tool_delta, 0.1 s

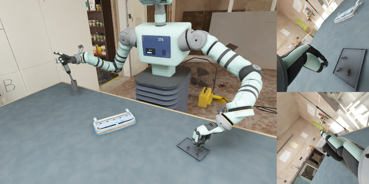R -465 249 968, 5 -19 -98, -99 11 -8, 0, tips 60 78 66, 18 42 78, 4 38 75. L 210 483 493, -21 98 -4, 96 22 17, 0, tips 15 -35 101, 16 -44 103, 5 -38 52. Base. Camera 549, -2 44 90, 100 4 0

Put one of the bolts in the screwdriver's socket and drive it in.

R486494549504504504500t494503501i500496493m500497493 L497515531492502512500t501497499i500503499m500500500 B500500500
